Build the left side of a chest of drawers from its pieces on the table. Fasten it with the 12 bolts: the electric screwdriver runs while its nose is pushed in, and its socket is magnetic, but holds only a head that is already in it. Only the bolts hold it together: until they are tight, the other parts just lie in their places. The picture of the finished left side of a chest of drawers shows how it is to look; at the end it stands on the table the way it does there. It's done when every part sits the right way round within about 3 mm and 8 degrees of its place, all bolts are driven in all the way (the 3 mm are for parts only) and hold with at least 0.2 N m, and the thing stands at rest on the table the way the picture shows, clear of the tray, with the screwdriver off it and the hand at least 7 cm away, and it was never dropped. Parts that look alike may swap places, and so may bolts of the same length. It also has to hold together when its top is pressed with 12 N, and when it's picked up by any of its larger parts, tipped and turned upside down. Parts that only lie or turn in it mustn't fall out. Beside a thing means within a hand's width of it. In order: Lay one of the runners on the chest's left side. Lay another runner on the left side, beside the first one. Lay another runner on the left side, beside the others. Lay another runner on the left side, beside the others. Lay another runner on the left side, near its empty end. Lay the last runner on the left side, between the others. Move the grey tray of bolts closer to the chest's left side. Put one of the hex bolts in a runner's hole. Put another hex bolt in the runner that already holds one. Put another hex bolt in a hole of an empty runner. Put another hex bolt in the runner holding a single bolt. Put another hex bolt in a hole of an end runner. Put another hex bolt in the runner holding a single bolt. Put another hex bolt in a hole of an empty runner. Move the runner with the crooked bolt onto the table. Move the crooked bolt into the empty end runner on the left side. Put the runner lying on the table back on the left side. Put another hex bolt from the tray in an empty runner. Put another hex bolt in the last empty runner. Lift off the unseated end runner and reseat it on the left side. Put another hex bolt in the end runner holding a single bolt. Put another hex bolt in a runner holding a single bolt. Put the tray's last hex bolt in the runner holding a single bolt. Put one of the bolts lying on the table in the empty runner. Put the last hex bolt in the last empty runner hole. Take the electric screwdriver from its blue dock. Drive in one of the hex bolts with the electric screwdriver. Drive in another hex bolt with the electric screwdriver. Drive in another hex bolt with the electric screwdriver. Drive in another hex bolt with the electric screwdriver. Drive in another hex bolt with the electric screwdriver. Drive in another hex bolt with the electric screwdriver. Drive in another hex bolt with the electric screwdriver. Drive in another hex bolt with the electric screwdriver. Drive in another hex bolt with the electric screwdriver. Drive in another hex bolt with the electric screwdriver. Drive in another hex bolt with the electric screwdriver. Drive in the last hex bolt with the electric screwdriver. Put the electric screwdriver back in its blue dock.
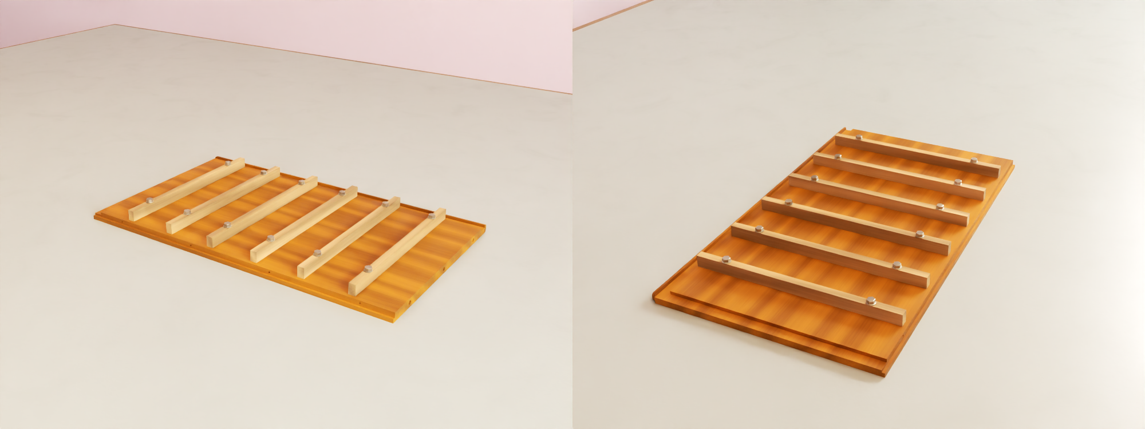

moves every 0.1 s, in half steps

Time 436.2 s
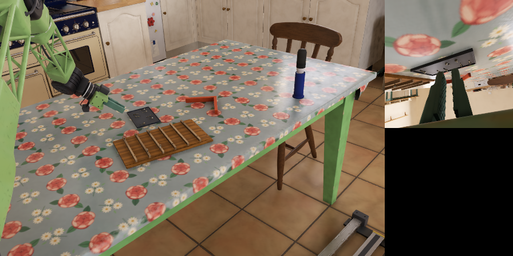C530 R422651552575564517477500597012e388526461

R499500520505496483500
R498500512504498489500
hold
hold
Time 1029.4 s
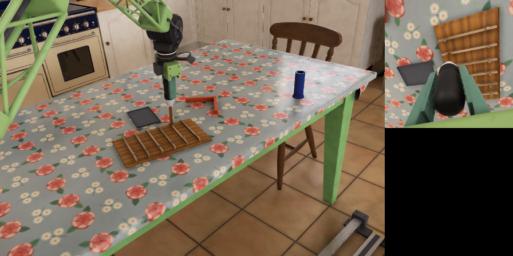C530 R471626519493599515543517412036e440503418

R514516472513500506500
R512516472513500506500
R512514472511500506500
R510512472509500505500
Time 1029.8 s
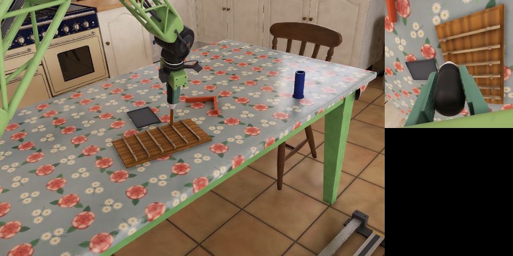C530 R473627514484594531541535416036e445496411

R507508481502500500500
R502504489495500497500
R501498496493500497500
R502492500
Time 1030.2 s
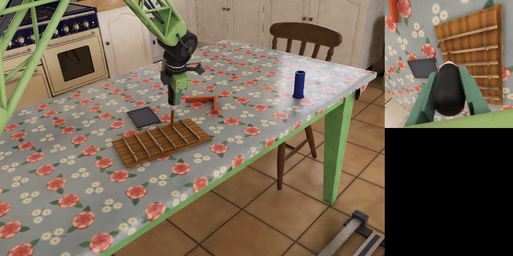C530 R474626512484593534541538417036e446495409

R503480504496500499500
R506468509491500497500
R509468521483500493500
R512474535476500488500
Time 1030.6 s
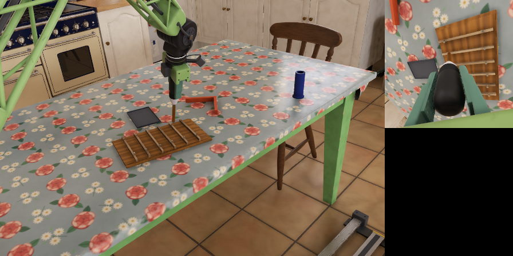C530 R476621514487595527542530414036e445495410

R515482544470500487500
R520482548469500485500
R517488542473500486500
R509494531480500489500
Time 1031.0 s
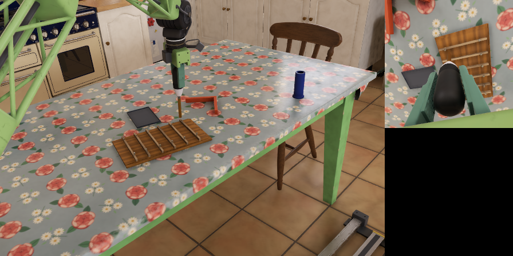C530 R479617523497600506544506410036e442508421

R505496517489500494500
hold
hold
hold
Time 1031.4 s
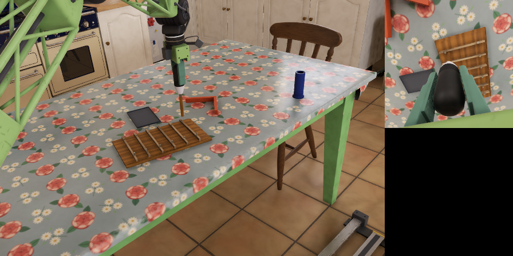C530 R480617525500600501544501410036e442512424

hold
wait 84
R498500502
R495504507
R494510511
